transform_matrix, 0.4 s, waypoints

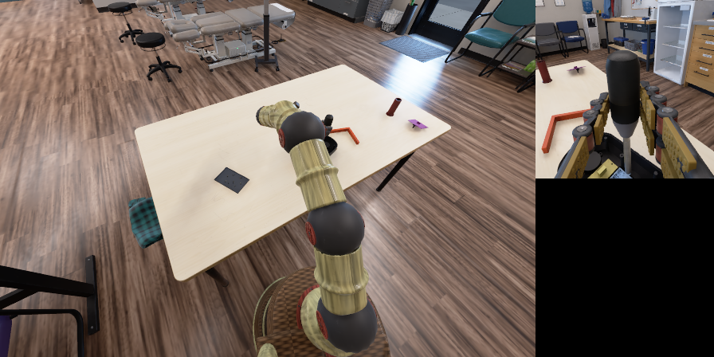R 721 -171 214, -16 -97 -18, -99 16 0, 36. Base. Camera 53 182 793, 58 -8 -81, -13 -99 0
matrix: -0.030 -0.987 -0.161 0.721 -0.178 0.163 -0.970 -0.171 0.984 0.000 -0.180 0.214; gripper: 0.036
base: 0.000 0.000 0.000

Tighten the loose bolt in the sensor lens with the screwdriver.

matrix: -0.029 -0.987 -0.161 0.719 -0.177 0.163 -0.971 -0.179 0.984 0.000 -0.179 0.212; gripper: 0.000
